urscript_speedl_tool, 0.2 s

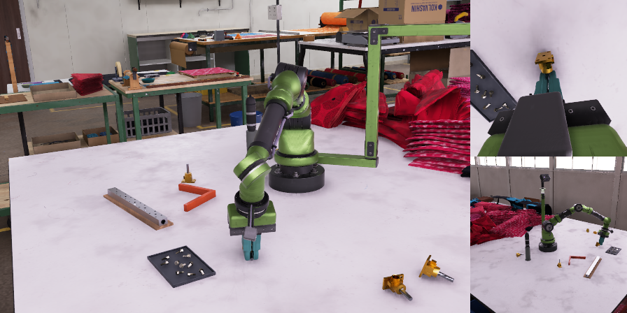R 11 522 1024, -4 95 30, 99 0 12, 7. Camera 540, -1 29 96, 100 4 0

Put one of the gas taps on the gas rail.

speedl(in_tool([0.021, 0.000, -0.065, 0.02, 0.00, -0.08]), a=5)
rq_move(255)
